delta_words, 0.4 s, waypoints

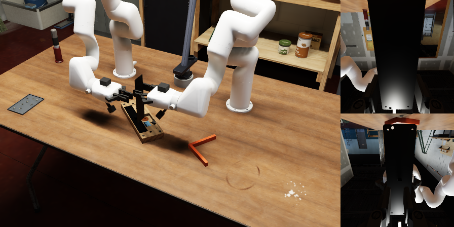R -189 887 1354, 88 0 -48, 48 0 88, 20. L -115 836 1319, -87 0 49, -49 -1 -87, 53. Camera 1049, 0 58 81, 100 0 0

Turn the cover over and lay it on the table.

R away 1 tipaway 0 L left 14 away 8 tipaway 1 ccw 1 close 8
